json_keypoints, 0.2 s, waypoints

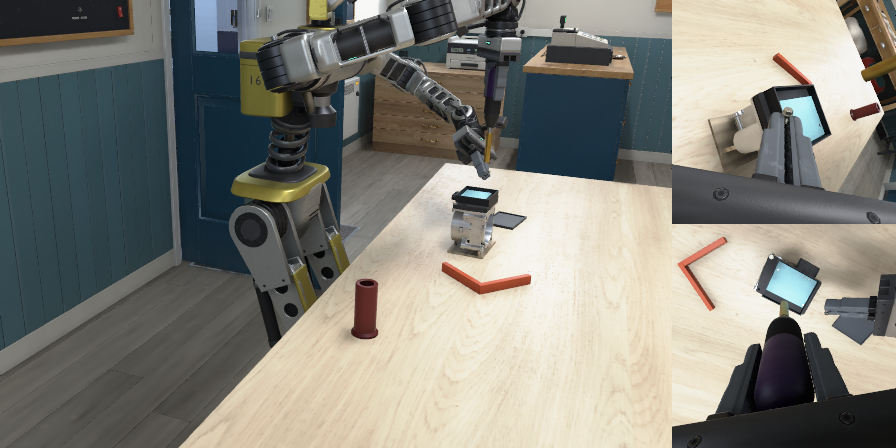R 422 63 1122, -1 0 -100, -56 83 0, 35. L 406 153 921, 39 -81 -44, -57 -59 57, 3. Base. Camera 616 -1488 1338, -31 89 -33, 94 34 3
{"right": {"points": [422.9, 63.5, 1242.5, 437.8, 40.4, 1122.4, 406.8, 86.3, 1122.5]}, "left": {"points": [359.1, 249.7, 973.7, 399.7, 146.2, 927.1, 412.8, 159.7, 914.2]}, "base": [0.0, 0.0, 0.000]}

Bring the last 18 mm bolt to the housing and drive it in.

{"right": {"points": [422.7, 63.4, 1243.6, 434.8, 44.5, 1123.5, 409.4, 82.1, 1123.6]}, "left": {"points": [348.4, 238.6, 972.4, 390.8, 131.9, 936.3, 405.8, 142.4, 928.4]}, "base": [-0.1, 0.0, 0.000]}
